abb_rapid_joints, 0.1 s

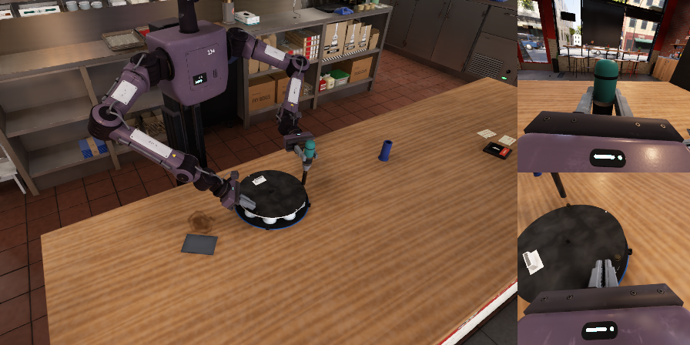R joints 76 58 -112 96 -8 3 -104, 577 -168 64, 51 57 -64, 73 -68 -2, 5. L joints 65 41 -101 95 35 -23 -112, 665 40 231, 89 -45 -1, -45 -89 1, 36. Torso joints 716. Base. Camera 1197 -748 928, -55 54 -64, 70 71 0
T_ROB_R: MoveAbsJ [76.0,58.4,-112.1,95.5,-7.9,2.9,-104.5], vmax, fine, tool0;
T_ROB_R: g_MoveTo 4.5;
T_ROB_L: MoveAbsJ [65.3,40.6,-101.5,95.1,35.3,-23.5,-112.2], vmax, fine, tool0;
T_ROB_L: g_MoveTo 35.7;
Set_torso [715.8];
Set_base [0.0,0.0,0.0];

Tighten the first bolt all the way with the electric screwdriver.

T_ROB_R: MoveAbsJ [75.1,57.7,-112.3,94.5,-7.5,3.1,-104.7], vmax, fine, tool0;
T_ROB_R: g_MoveTo 7.3;
T_ROB_L: MoveAbsJ [64.0,39.3,-101.7,93.0,36.5,-22.8,-112.4], vmax, fine, tool0;
T_ROB_L: g_MoveTo 1.0;
